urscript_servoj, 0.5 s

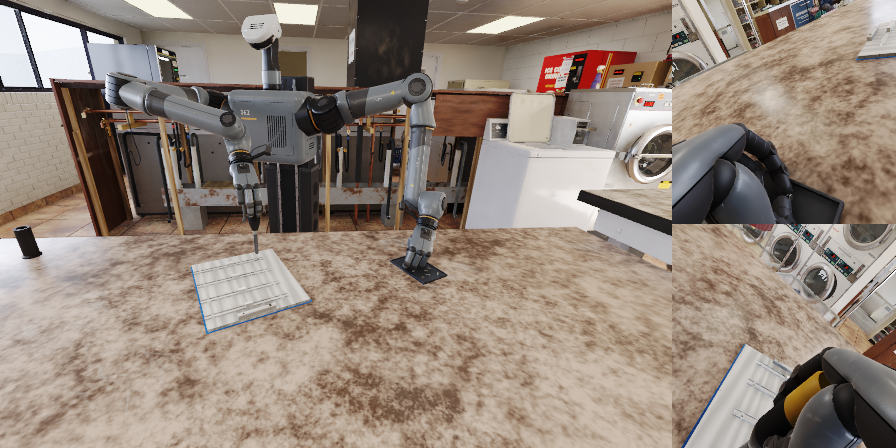R joints 92 44 -86 122 -126 60 -103, 391 85 933, 2 4 -100, 82 57 4, 27, tips 17 27 123, 26 70 124, 6 70 124, -14 42 56. L joints 52 114 -128 111 68 27 35, 289 532 762, 5 -29 -96, -99 -11 -2, 0, tips 17 -37 107, 24 -53 109, 6 -44 70, -13 -41 62. Torso joints 635. Base. Camera 1150 526 1245, -90 -23 -38, -26 97 2
servoj([1.6136, 0.7740, -1.5056, 2.1377, -2.2014, 1.0450, -1.8064]) # right
rq_move(184) # right
set_thumb([0.017, 0.027, 0.123]) # right
set_index([0.026, 0.070, 0.124]) # right
set_middle([0.006, 0.070, 0.124]) # right
set_ring([-0.014, 0.042, 0.056]) # right
servoj([0.9126, 1.9880, -2.2422, 1.9398, 1.1874, 0.4798, 0.6196]) # left
rq_move(255) # left
set_thumb([0.017, -0.037, 0.107]) # left
set_index([0.024, -0.053, 0.109]) # left
set_middle([0.006, -0.044, 0.070]) # left
set_ring([-0.013, -0.041, 0.062]) # left
set_torso([0.635])
set_base([0.000, 0.000, 0.0000])

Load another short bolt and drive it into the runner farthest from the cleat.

servoj([1.6155, 0.7737, -1.5038, 2.1374, -2.1986, 1.0464, -1.8073]) # right
rq_move(225) # right
set_thumb([0.021, 0.061, 0.109]) # right
set_index([0.026, 0.054, 0.120]) # right
set_middle([0.005, 0.053, 0.117]) # right
set_ring([-0.013, 0.042, 0.056]) # right
servoj([0.9112, 1.9821, -2.2448, 1.9357, 1.1923, 0.4844, 0.6170]) # left
set_thumb([0.018, -0.038, 0.107]) # left
set_index([0.024, -0.051, 0.108]) # left
set_middle([0.006, -0.044, 0.071]) # left
set_ring([-0.013, -0.041, 0.063]) # left
